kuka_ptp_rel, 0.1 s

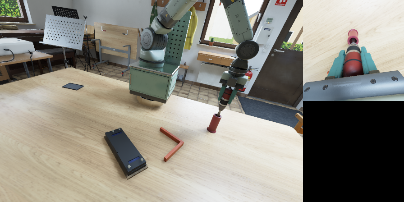R joints -63 35 12 111 -12 35 99, 138 403 191, 0 0 -100, 28 96 0, 35. Camera 804 250 458, -84 -25 -49, -35 93 12

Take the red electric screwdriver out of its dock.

PTP_REL {A1 0.44, A2 -1.82, A3 0.48, A4 -0.42, A5 0.70, A6 2.21, A7 -0.61}
GRIP(24.6)
